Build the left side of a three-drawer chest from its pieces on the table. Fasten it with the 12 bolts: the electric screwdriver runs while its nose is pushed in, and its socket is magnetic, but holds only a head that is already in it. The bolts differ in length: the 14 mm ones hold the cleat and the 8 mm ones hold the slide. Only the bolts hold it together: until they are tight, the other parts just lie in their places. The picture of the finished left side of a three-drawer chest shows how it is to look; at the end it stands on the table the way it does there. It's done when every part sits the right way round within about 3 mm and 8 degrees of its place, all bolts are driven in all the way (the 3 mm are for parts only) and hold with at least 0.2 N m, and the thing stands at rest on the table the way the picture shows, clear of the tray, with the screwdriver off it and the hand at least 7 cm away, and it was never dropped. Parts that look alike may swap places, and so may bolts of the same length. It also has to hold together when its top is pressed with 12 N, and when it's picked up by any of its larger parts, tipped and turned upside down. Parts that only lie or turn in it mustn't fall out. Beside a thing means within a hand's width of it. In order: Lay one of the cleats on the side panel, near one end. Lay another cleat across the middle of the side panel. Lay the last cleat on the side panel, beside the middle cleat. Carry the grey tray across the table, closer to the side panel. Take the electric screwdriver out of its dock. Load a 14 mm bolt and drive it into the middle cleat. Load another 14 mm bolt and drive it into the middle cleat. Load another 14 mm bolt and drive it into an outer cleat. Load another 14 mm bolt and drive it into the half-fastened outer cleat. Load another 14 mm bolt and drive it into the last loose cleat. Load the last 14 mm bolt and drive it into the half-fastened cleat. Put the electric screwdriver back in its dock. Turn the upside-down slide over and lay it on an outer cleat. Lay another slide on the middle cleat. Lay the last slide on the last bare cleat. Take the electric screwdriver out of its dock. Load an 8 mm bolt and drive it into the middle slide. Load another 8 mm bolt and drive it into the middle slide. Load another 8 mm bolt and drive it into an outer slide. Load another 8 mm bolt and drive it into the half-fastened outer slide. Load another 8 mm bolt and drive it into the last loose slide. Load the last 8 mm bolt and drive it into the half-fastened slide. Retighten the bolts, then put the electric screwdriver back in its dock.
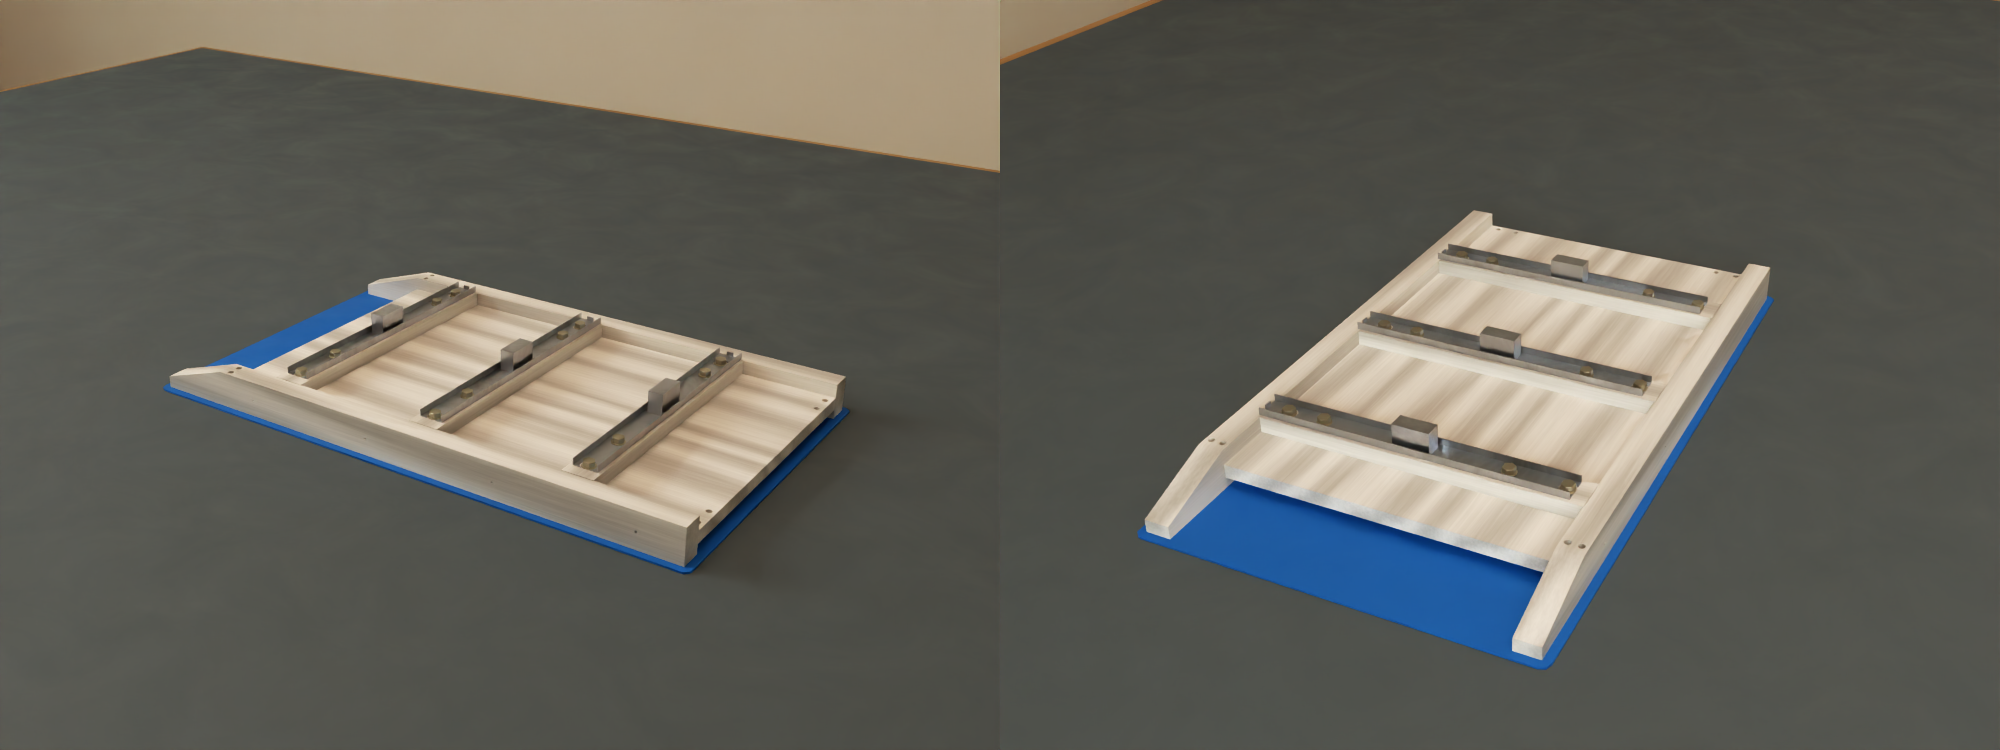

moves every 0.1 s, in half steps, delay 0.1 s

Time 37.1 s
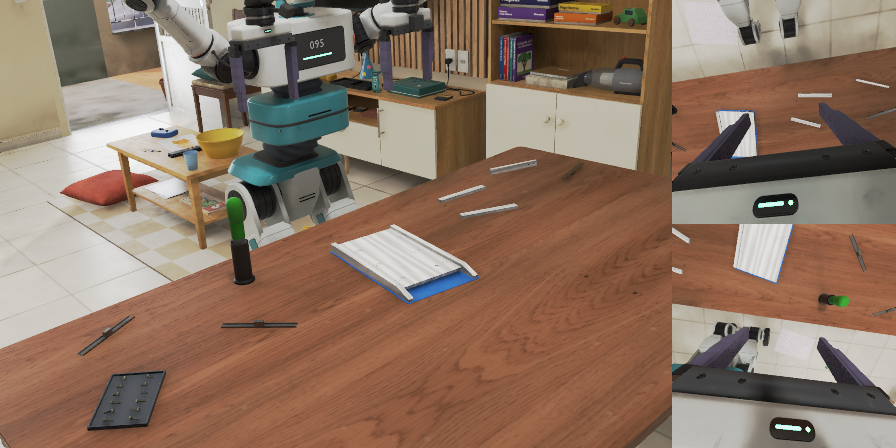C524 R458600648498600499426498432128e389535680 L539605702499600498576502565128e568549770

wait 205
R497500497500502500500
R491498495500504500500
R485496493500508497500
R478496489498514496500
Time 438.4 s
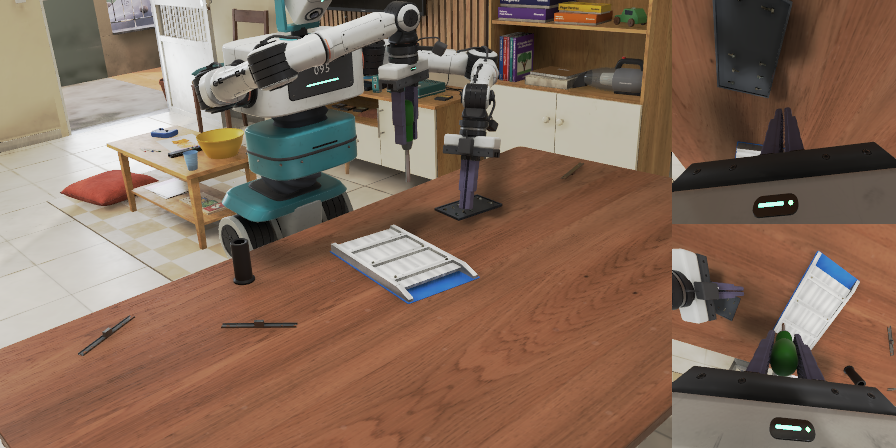C524 R534624640498600499442498419034e466571610 L569675663485596476581497441004e593607753

L518502535506556477500
L518502535508556478500
L520500535508558481500
L522500533510558482504
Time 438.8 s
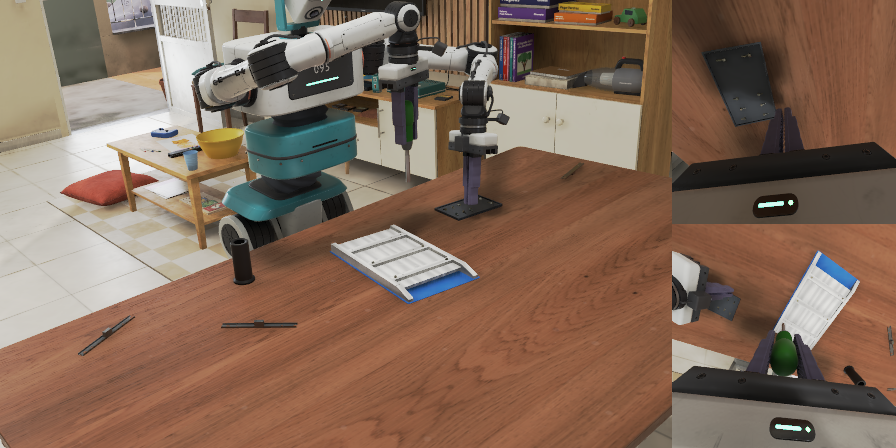C524 R534624640498600499442498419034e466571610 L573675671493599485547490412004e593604755

L520500532511558483500
L519500534513558485500
L518498535513558485500
L518496535513558487500e502484504
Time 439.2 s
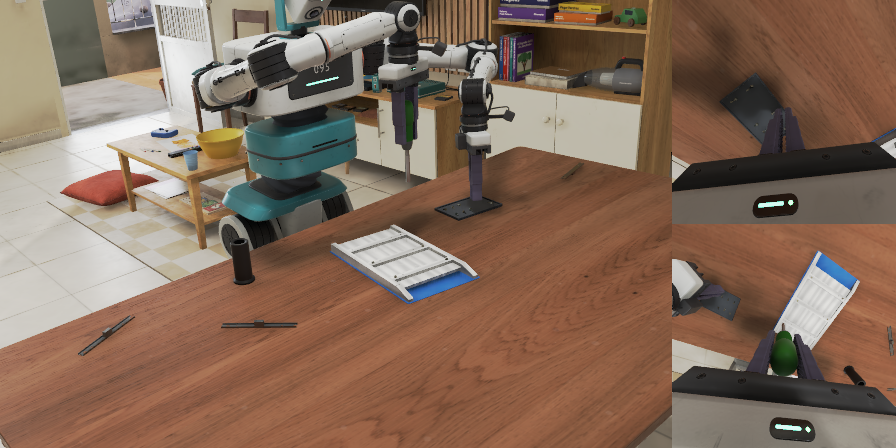C524 R534624640498600499442498419034e466571610 L578675678502600495503495400006e593603756

L519498534515558489500
L519498534516556490500
L519498534518556491500
L519498537519558492500
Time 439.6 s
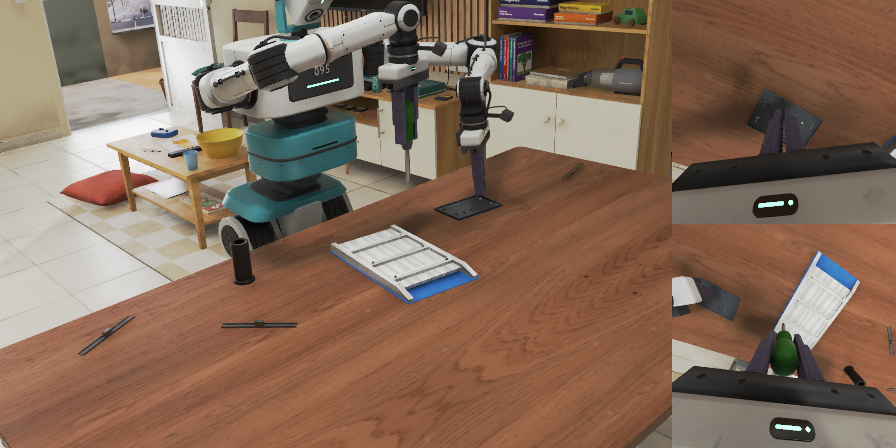C524 R534624640498600499442498419034e466572610 L582674686510599504460507409006e593600757

L519496537521558494500
L517498532519554495500
L514508527515544497500
L512516520513532497500
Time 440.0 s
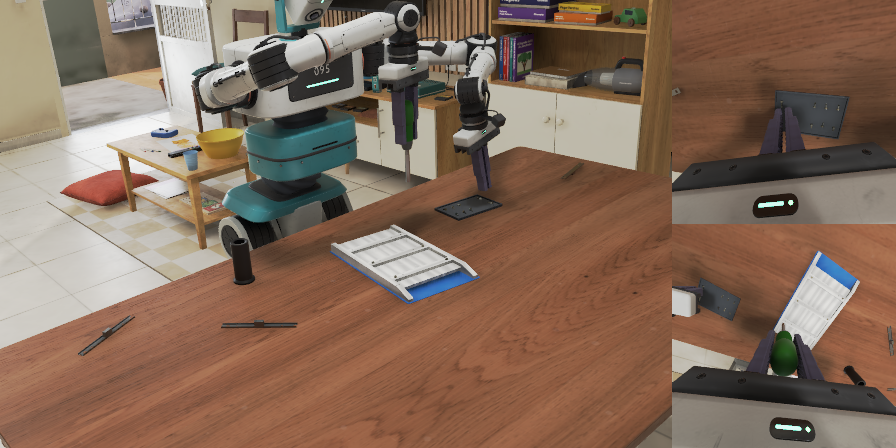C524 R534624640498600499442498419034e466572610 L586674693518598512427521435006e593599758

L508520512508518499500
L505520504
L500512500
hold
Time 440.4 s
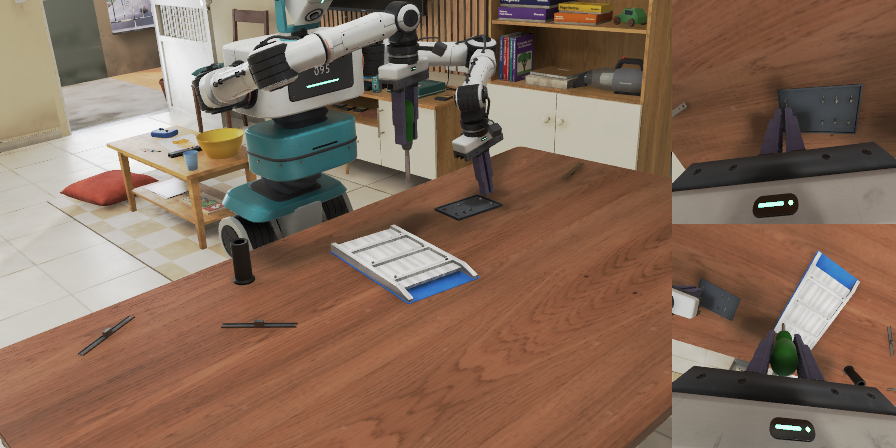C524 R534624640498600499442498419034e466572610 L587678695520597515420525445006e593600758

L500500500
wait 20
L500502500
L498508499498498499500
L498514499
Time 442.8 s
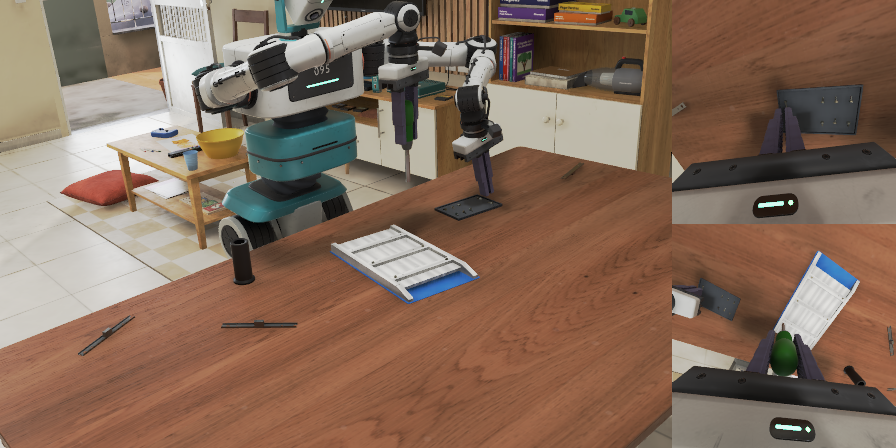C524 R534624640498600499442498419034e466572610 L587679695520597515421525445006e593600758

L498518499500498500500
L500518500500496500500
L500514500
L500510500
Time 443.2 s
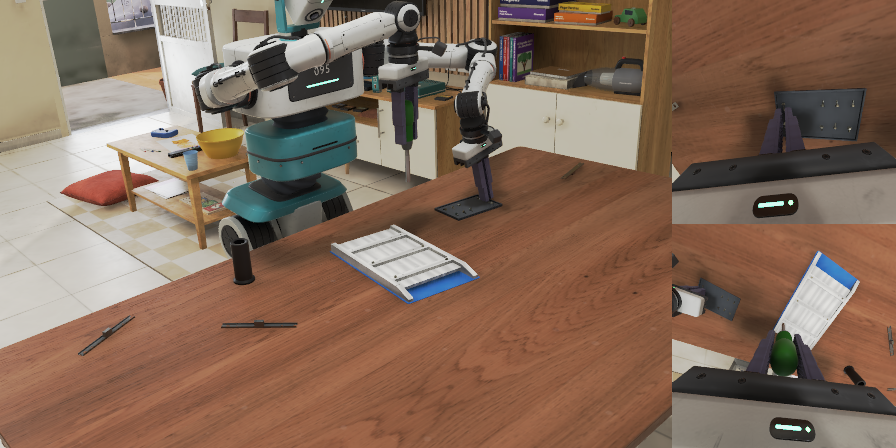C524 R534624640498600499442498419034e466572610 L587683695520597515422525443006e593602757

L500508500e501496498
Re498494499 L500508500
L500504500
hold
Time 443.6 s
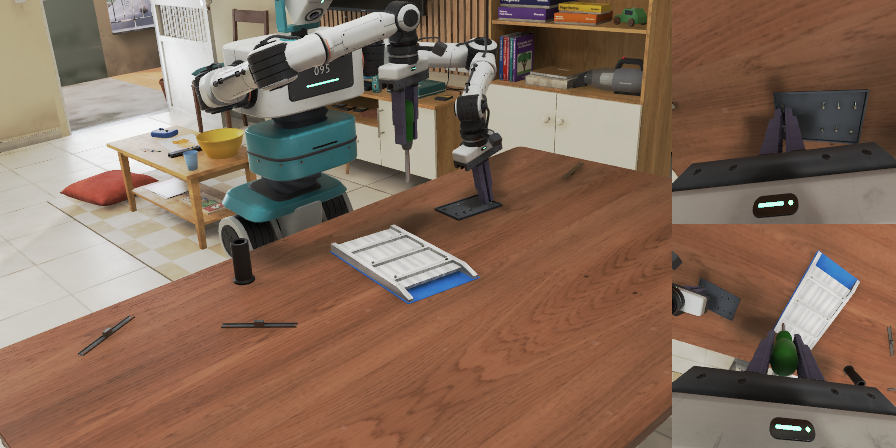C524 R534623640498600499442498419034e466571610 L587684695520597515422525443006e593601757

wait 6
L500500500
L500498500
L500498500499500502500
L498498499497500503500
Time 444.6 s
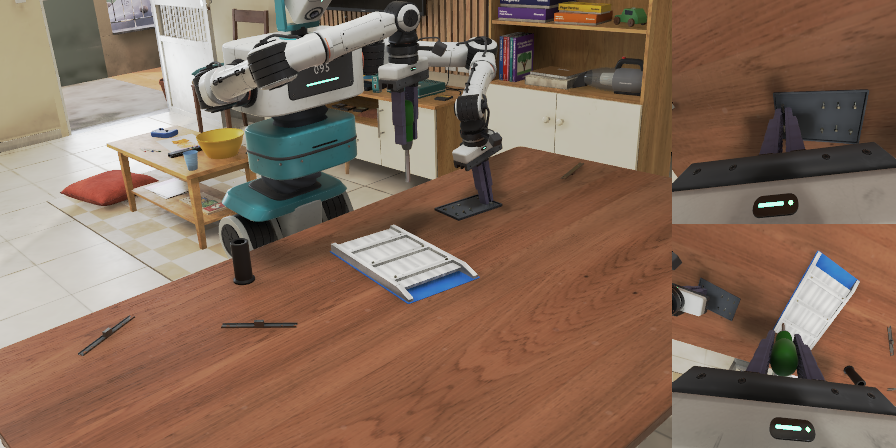C524 R534624640498600499442498419034e466571610 L587684695520597515422525443006e593601757

L497500497495500506500
L497500497492500509500
L497502497491500514500
L498502499489500517500
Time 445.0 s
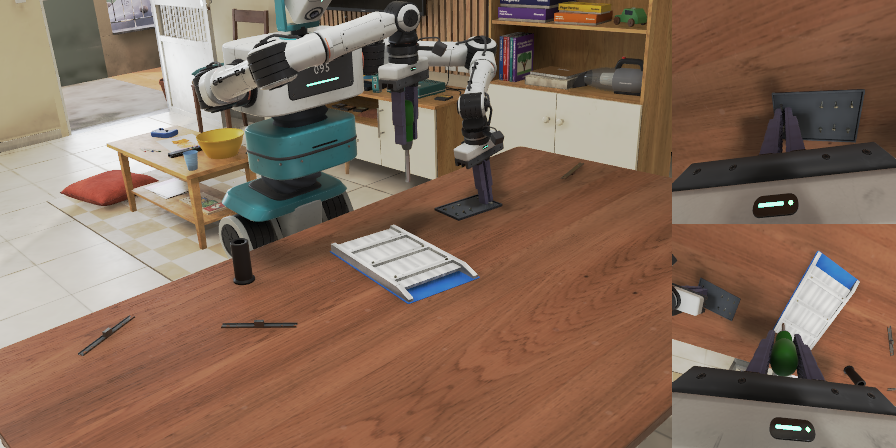C524 R534624640498600499442498419034e466571610 L587684694515598511421519442006e593601759

L500504500489500517500
L500504500490500512500
L500504500492500509500
L501506498
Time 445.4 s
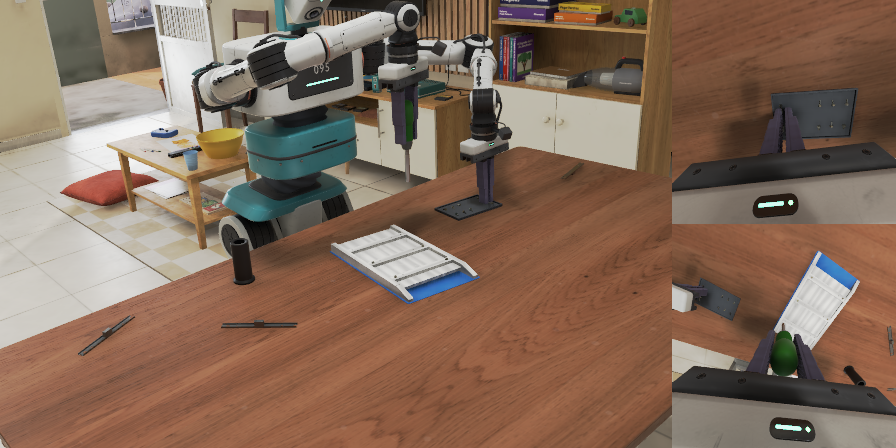C524 R534624640498600499442498419034e466571610 L587684694504600503420505441006e592600766

L503506497500500503500
L503506497
L503506497
L503506497
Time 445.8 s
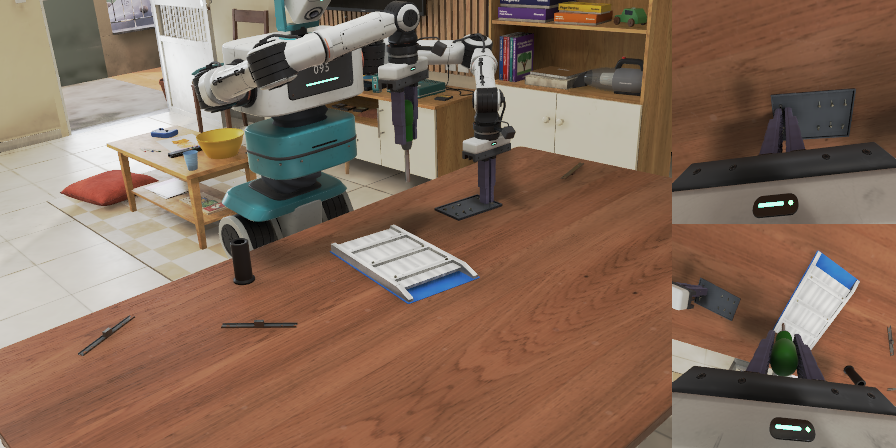C524 R534624640498600499442498419034e466571610 L587684694502600502419502441006e592600767

hold
L503508500
hold
L502510501
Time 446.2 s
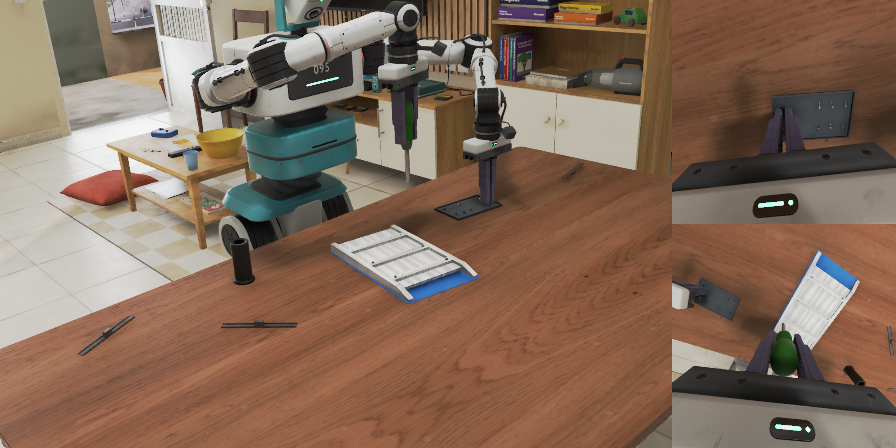C524 R534624640498600499442498419034e466571610 L587684693502600502419502441006e592600766

L502510501500500500500
hold
hold
hold
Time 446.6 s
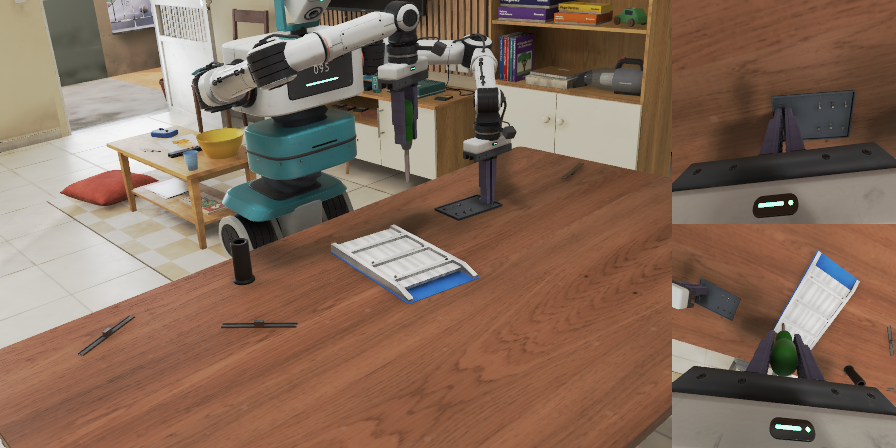C524 R534624640498600499442498419034e466571610 L587684693502600501419502441006e592600767

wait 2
L500504500
L500496500
L500486500
L500476500
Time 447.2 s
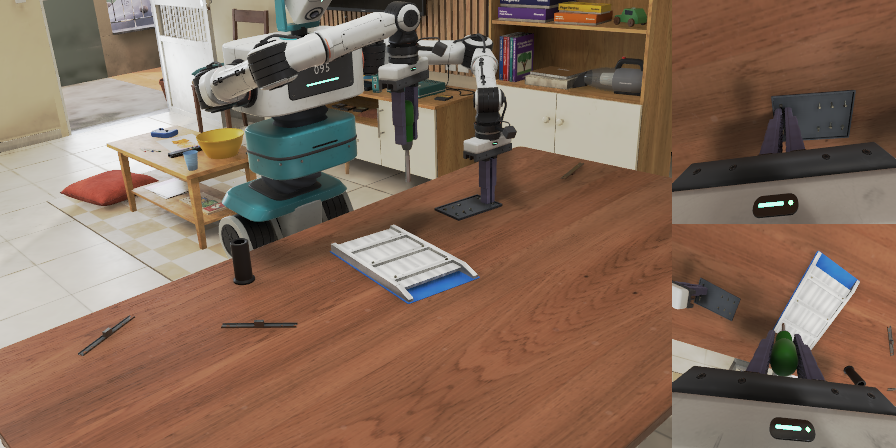C524 R534624640498600499442498419034e466571610 L587684693501600502419502441006e592600767

L500474500
L500480500500500500505
L500488500
hold
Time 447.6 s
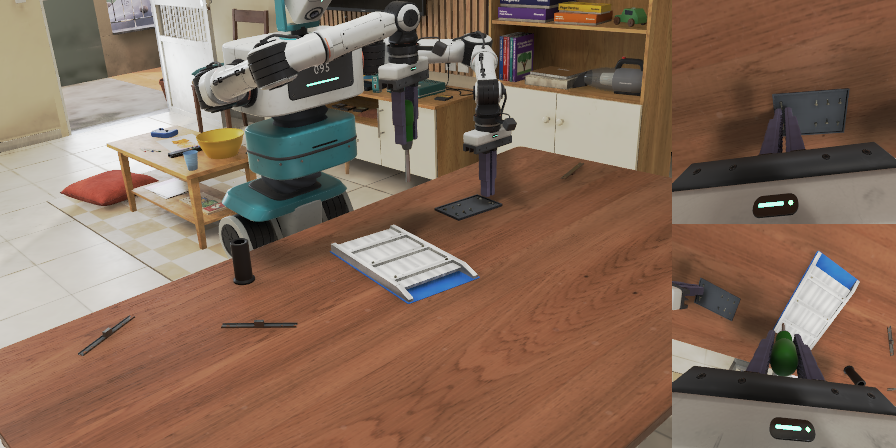C524 R534624640498600499442498419034e466571610 L587679693502600501419502441006e592599767

hold
L500500500
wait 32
L500498500500500500503
L500494500503500497500
L502488501508500491500
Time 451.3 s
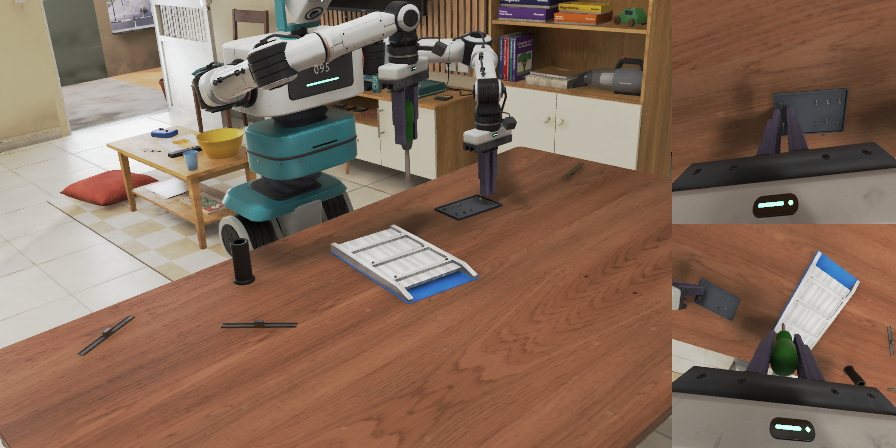C524 R534624640498600499442498419034e466571610 L587678693502600502419502441011e592599767

L502486504513498485500
L502488504515498479495
L502500501511498483500
L501512498
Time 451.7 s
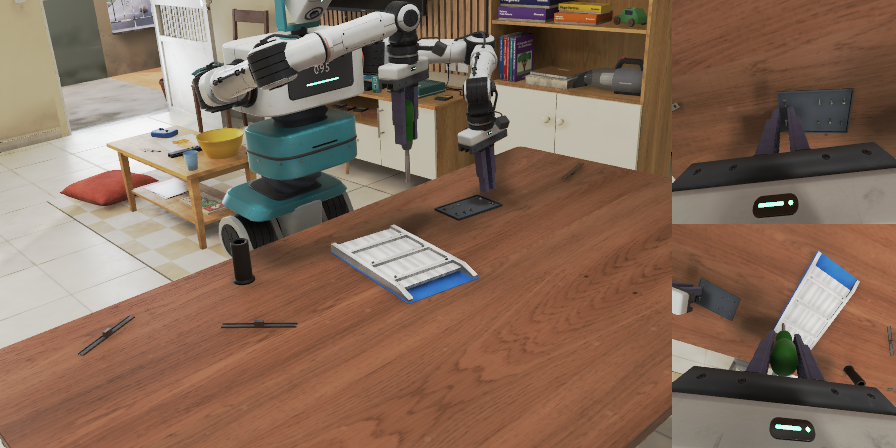C524 R534624640498600499442498419034e466571610 L588675694514598511421518441014e593598762

L502512501503500500504
hold
hold
hold
hold
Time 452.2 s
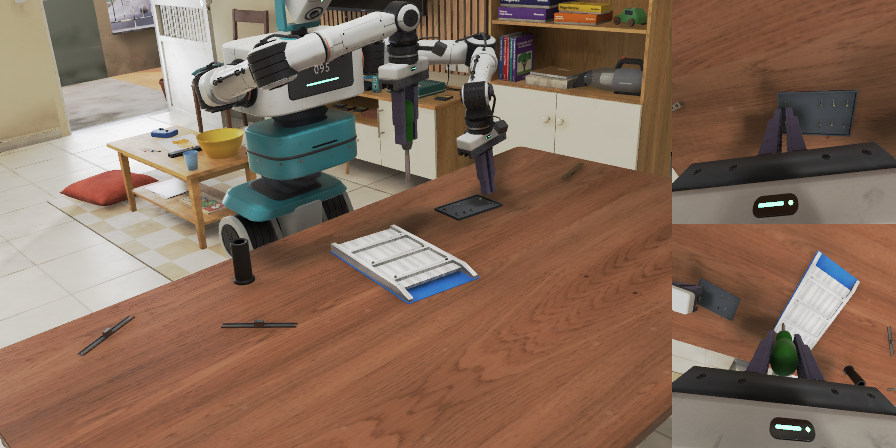C524 R534624640498600499442498419034e466571610 L588677694515598512422520441008e593599759

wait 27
L500502500498500499503
L500502500498500499503
L499502502500500500503
L499508502501502498503
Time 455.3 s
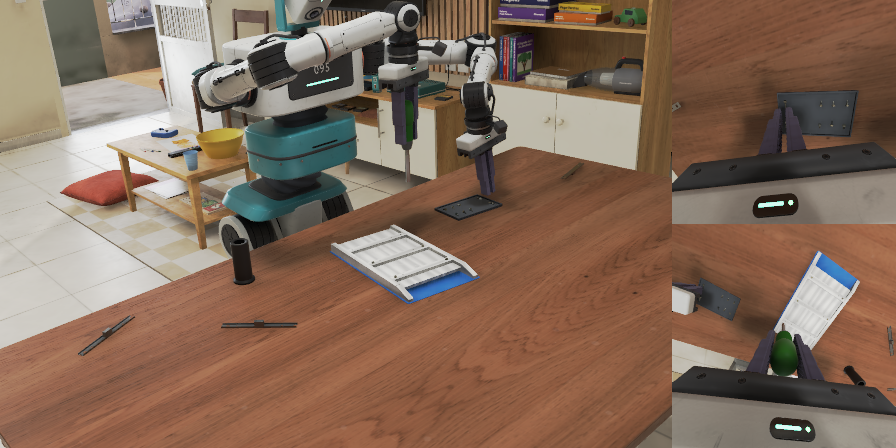C524 R534624640498600499442498419034e466571610 L588677694516598512422520441008e593599760

L500516503504502495503
L500522500504502495503
L500524500504504495503
L500518500503502497496
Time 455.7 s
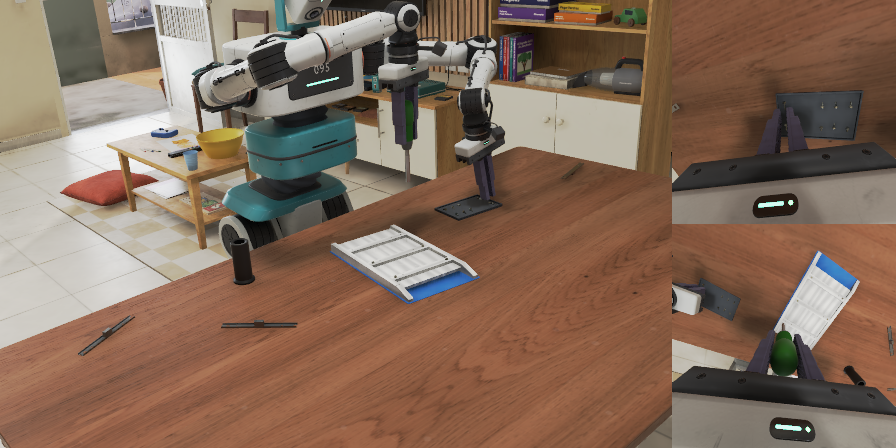C524 R534624640498600499442498419034e466571610 L588681694518597514421523443011e593600758

L500512500
L500508500
L499508502
hold
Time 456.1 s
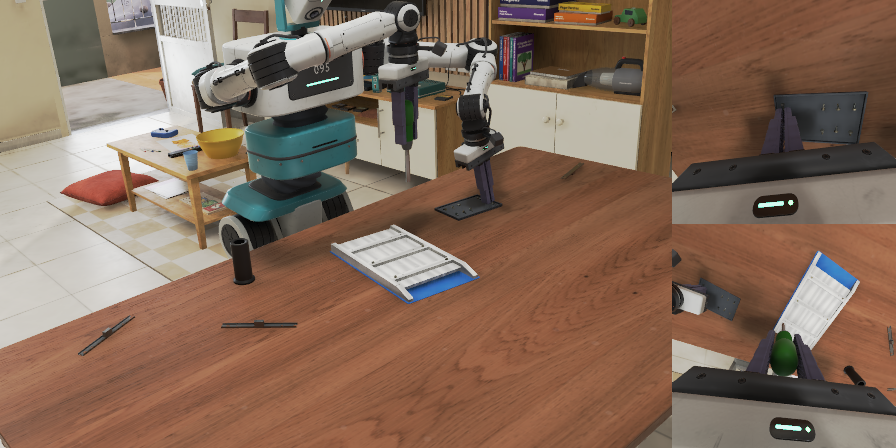C524 R534624640498600499442498419034e466571610 L588684694519597515421524443004e593602756

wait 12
L500500500
L500498500
L498498499499500502500
L497498497497500503500
L497500497495500506500
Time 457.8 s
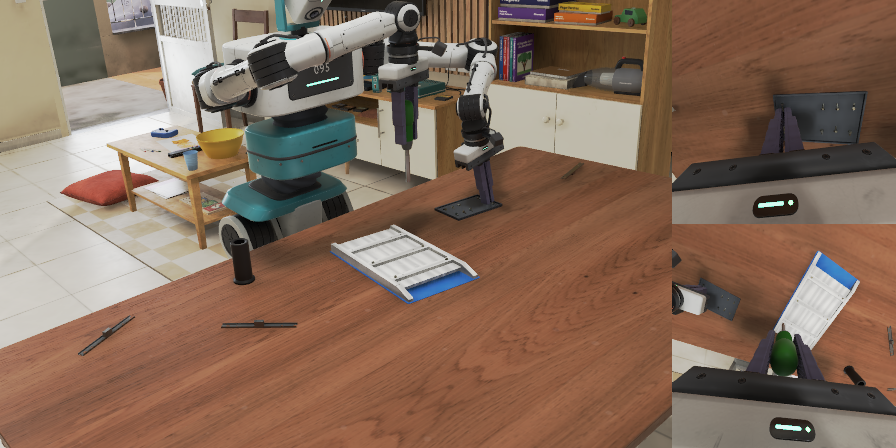C524 R534624640498600499442498419034e466571610 L587684694519597514421523443004e593602757

L497502497492500509500
L498502499490500512500
L500502500489500517500
L500504500489500517500
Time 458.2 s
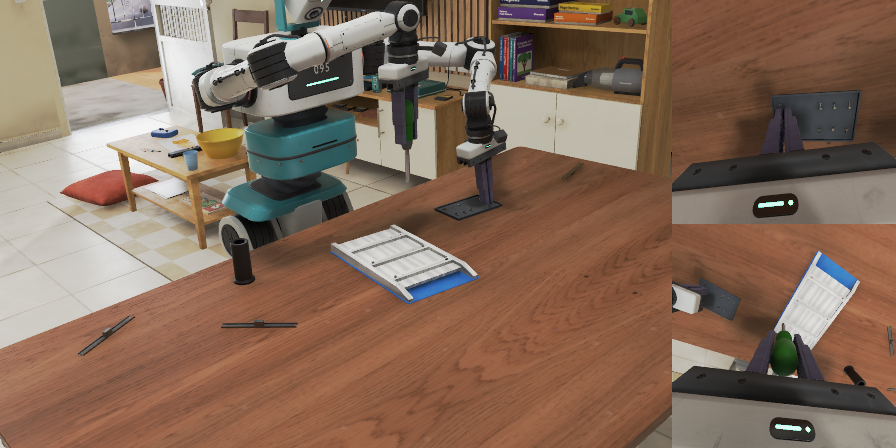C524 R534624640498600499442498419034e466571610 L587684693511599508420513442004e593601761

L500504500490500512500
L501504498494500508500
L501504498498500506500
L503504497
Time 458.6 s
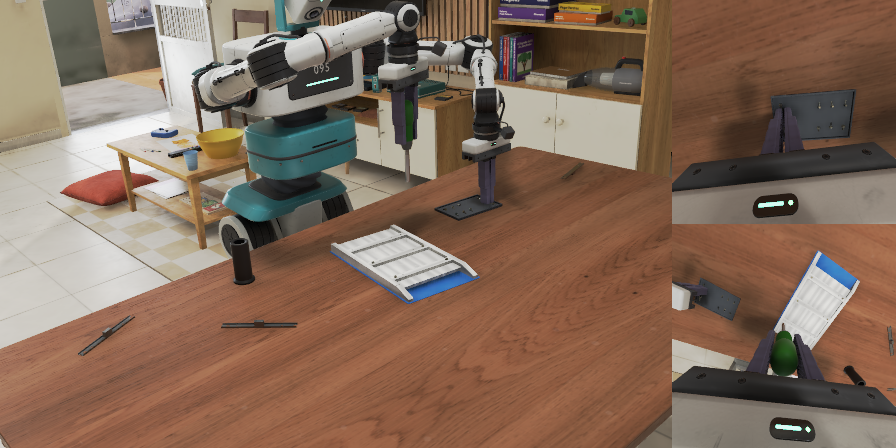C524 R534624640498600499442498419034e466571610 L587684693503600501419503441004e592601767

L504504495
L504504495
L503504497
L501506498
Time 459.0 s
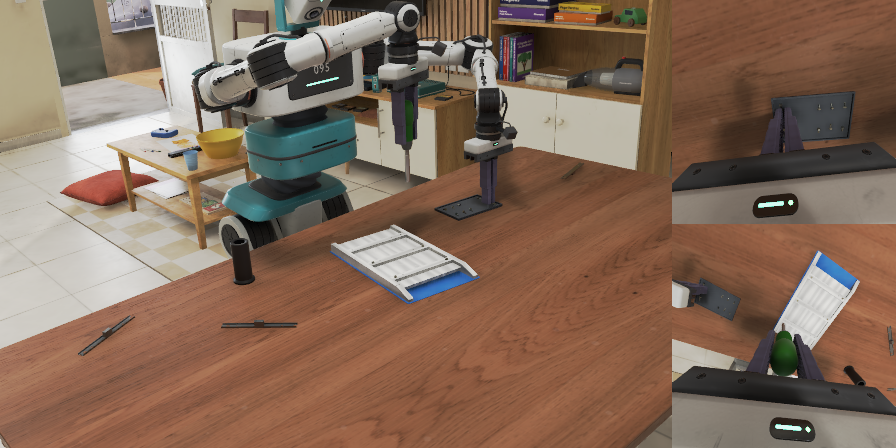C524 R534624640498600499442498419034e466571610 L588684692501600501419502441004e592601766

L501508498
hold
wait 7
L500504500
L500496500
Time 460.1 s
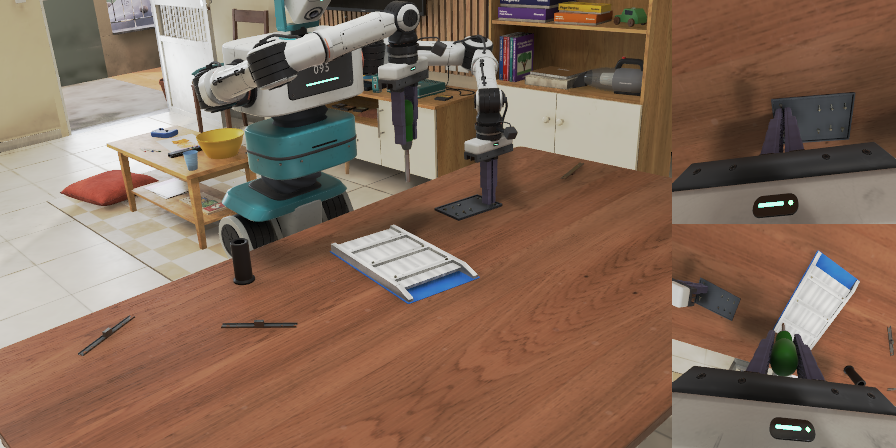C524 R534624640498600499442498419034e466571610 L588684692502600501419502441004e592601766

L502488501
L502476501
L500474500
L498478499
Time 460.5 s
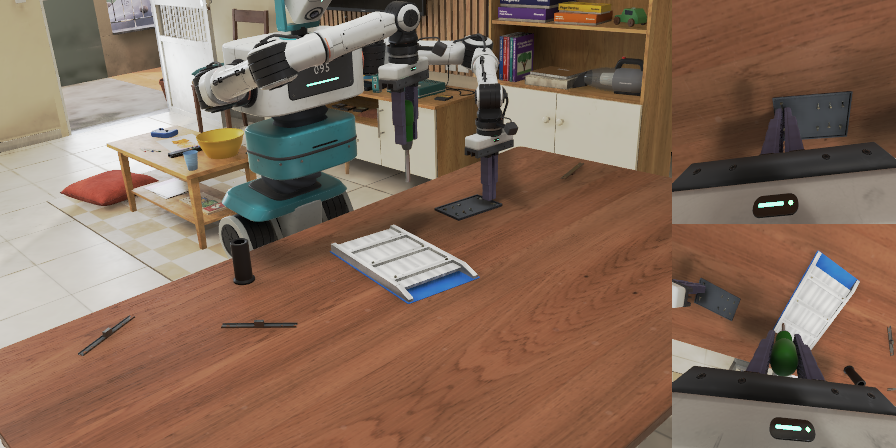C524 R534624640498600499442498419034e466571610 L588681692502600501419502441004e592601766

L498486499500500500507
L500494500
hold
hold
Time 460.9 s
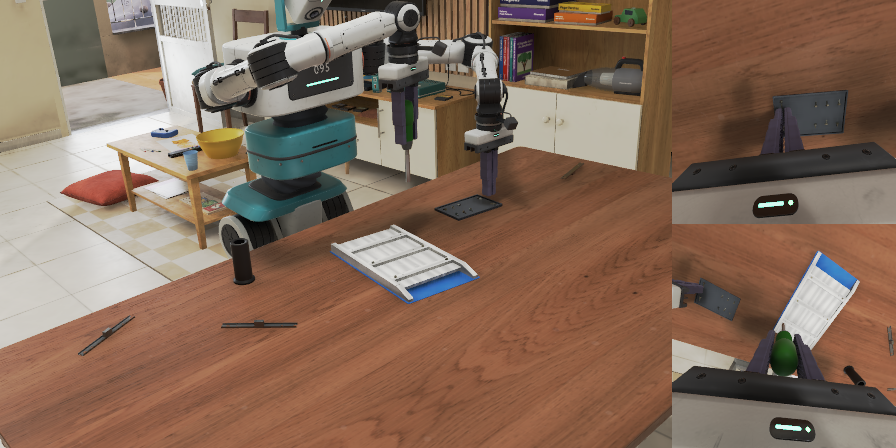C524 R534624640498600499442498419034e466571610 L588678692502600501419502441005e592600767

hold
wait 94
L500496500501500498500
L500494500505500494503
L502488501509502486500
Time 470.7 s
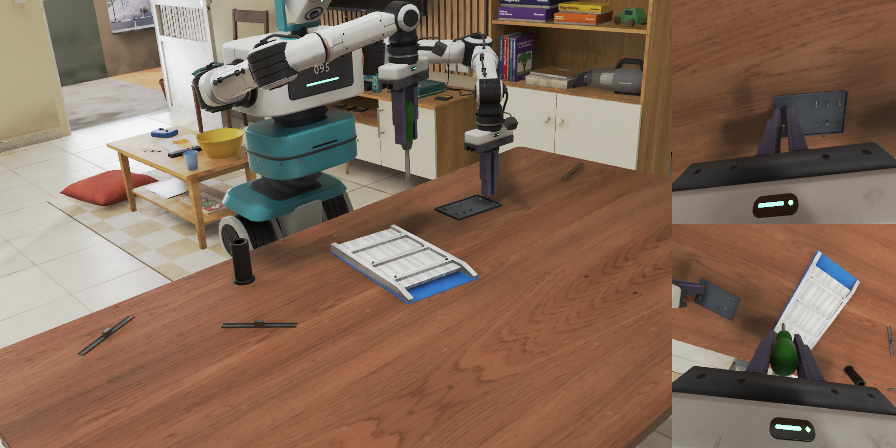C524 R534624640498600499442498419034e466571610 L588678692502600502419503441011e592600766

L502480501512502482500
L502486501514500480500
L502502501514500480495
L503512503510500488500
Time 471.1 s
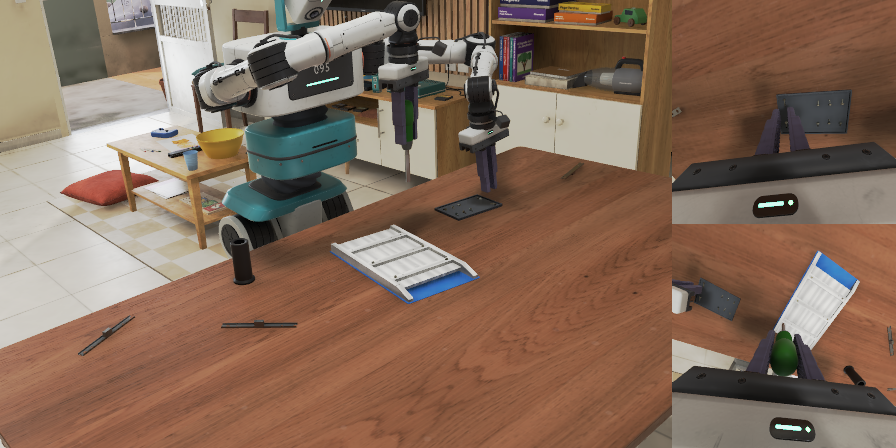C524 R534624640498600499442498419034e466571610 L588675692514598510420517443014e593599760

L502514501
L500510500
hold
hold
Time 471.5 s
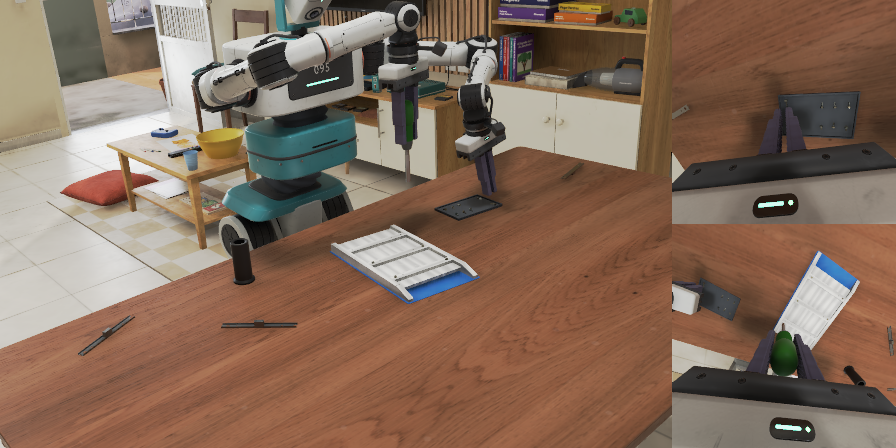C524 R534624640498600499442498419034e466571610 L589677693520597514421524444008e593600756

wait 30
L500500500500500500503
L500500500500500500503
L500500500500500500503
L500506500500504500496e501494498
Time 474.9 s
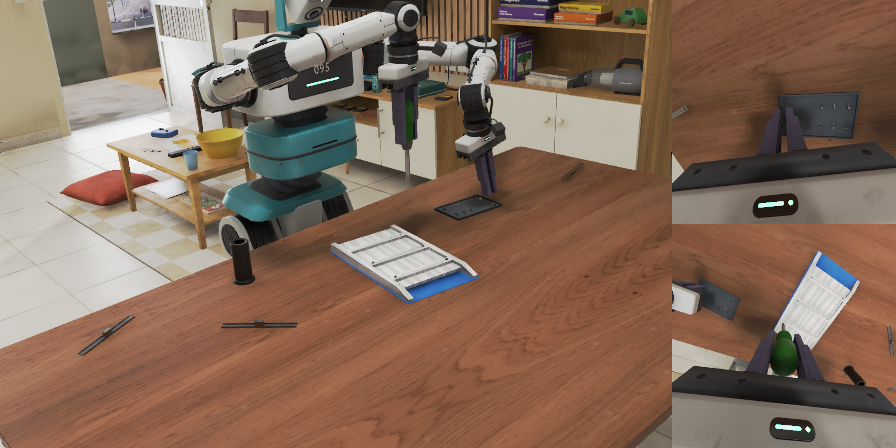C524 R534624640498600499442498419034e466571610 L588677693520597514421524444011e593600756

L500514500500506500500
L502520501500508500500
L502524501500508500500
L502520501500506500500
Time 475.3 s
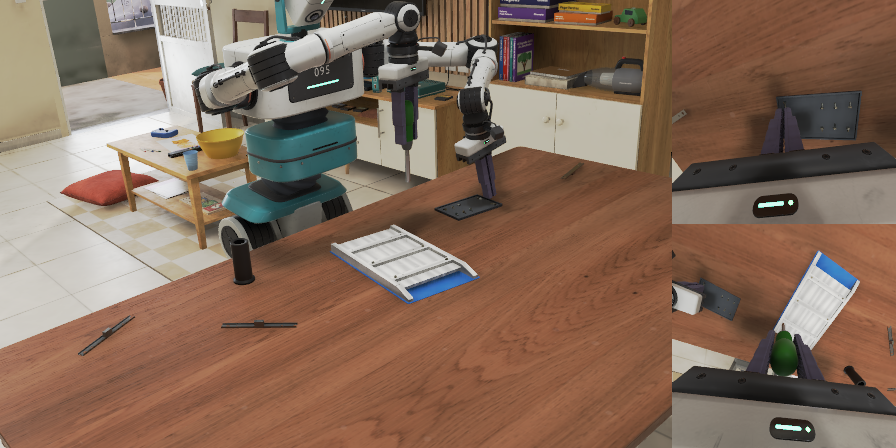C524 R534624640498600499442498419034e466572610 L589680692520597514419524447004e593600756

L501514498
L498510499
L498510499
L500506500
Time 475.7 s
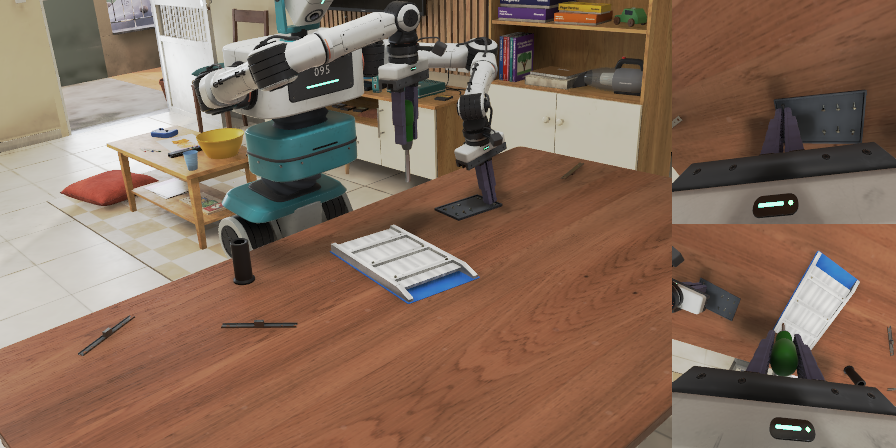C524 R534624640498600499442498419034e466572610 L589684692520597513417524449004e593601756

hold
hold
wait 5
L500502500497500503500
L500502500495500509500
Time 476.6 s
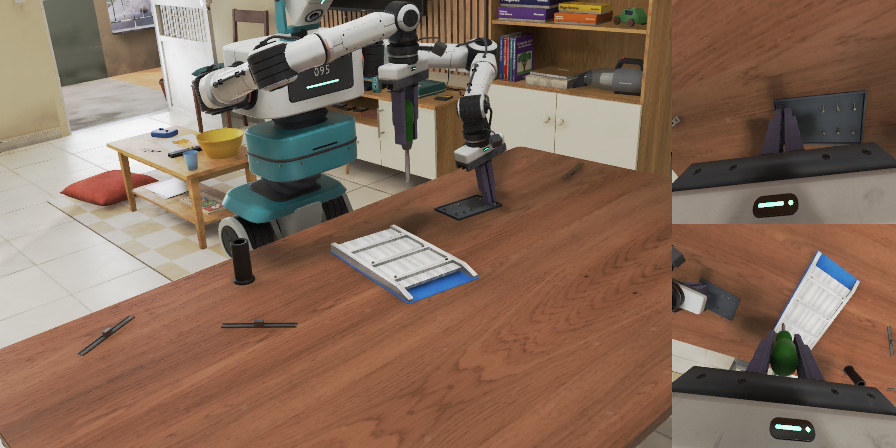C524 R534624640498600499442498419034e466572610 L589684692520597513417524449004e593602756

L499502502494500511500
L499500502494500508500
L500502500495500506500
L501502498496500507500
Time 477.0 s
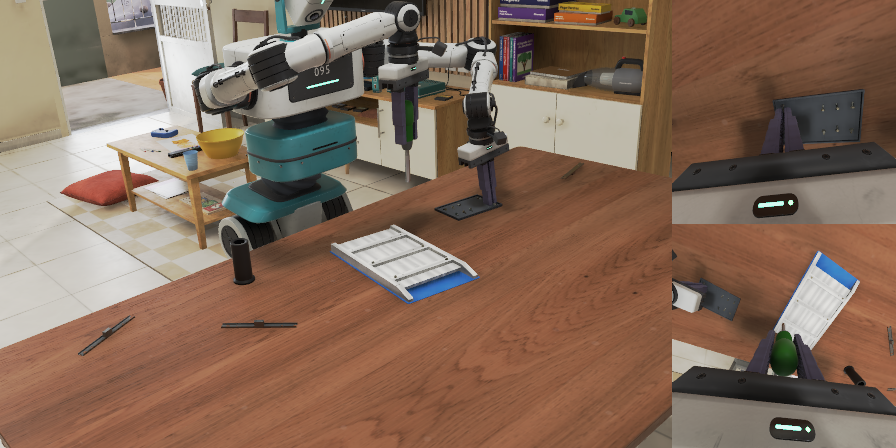C524 R534624640498600499442498419034e466572610 L589684693514599509416517448004e593601760

L500502497495500509500
L500500497494500508500
L498500499494500508500
L497502500495500509500
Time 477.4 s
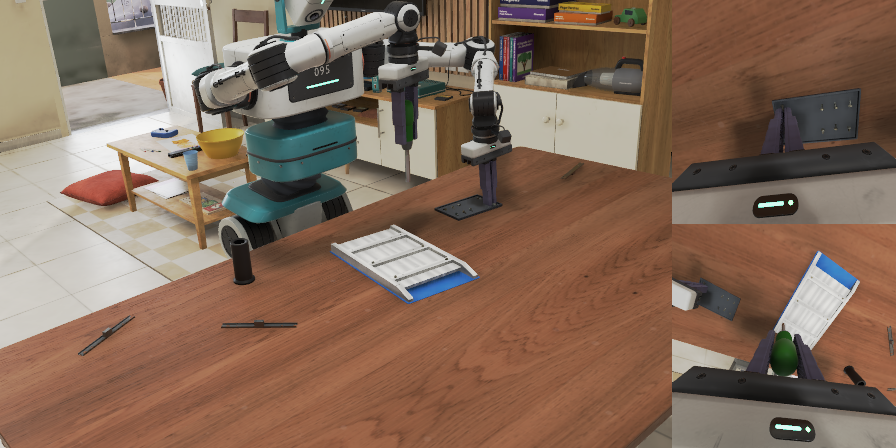C524 R534624640498600499442498419034e466572610 L589685692508600505415509448004e592601763

L497502500496500507500
L497500500
L498500499499500502500
L500498497499500502500
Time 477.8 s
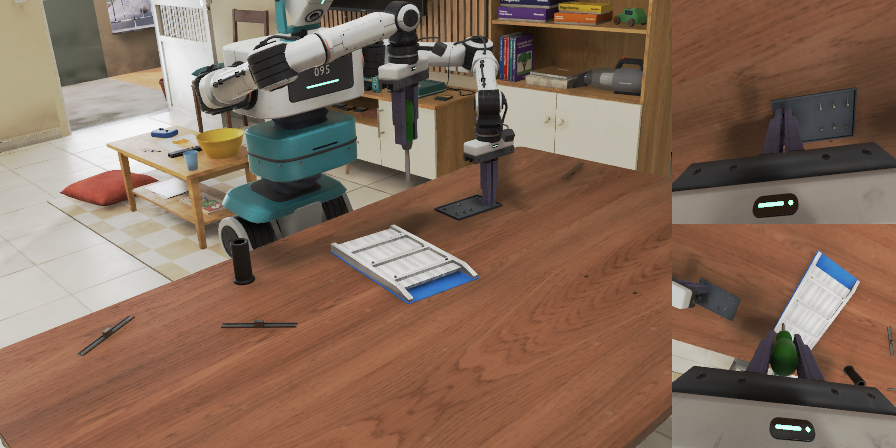C524 R534624640498600499442498419034e466572610 L588685692503600502415504448004e592602765

L503498497
L504500495
L502500494
L501500496
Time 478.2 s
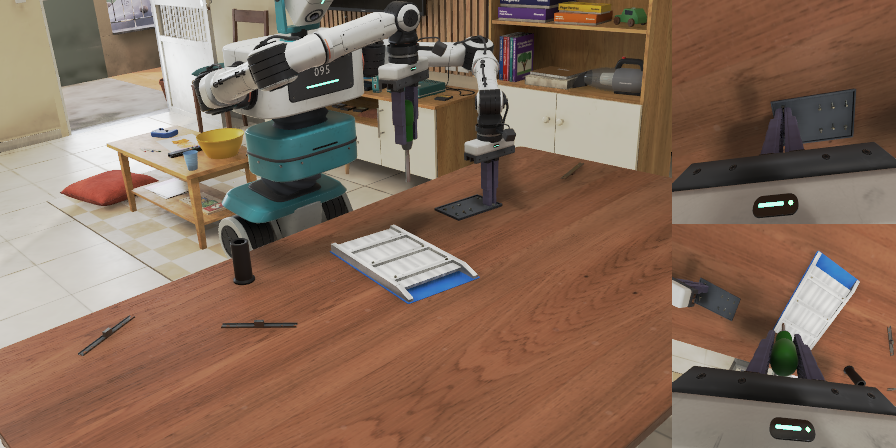C524 R534624640498600499442498419034e466572610 L588685691502600502415503448004e592602765

L503502497
L501504498
hold
hold
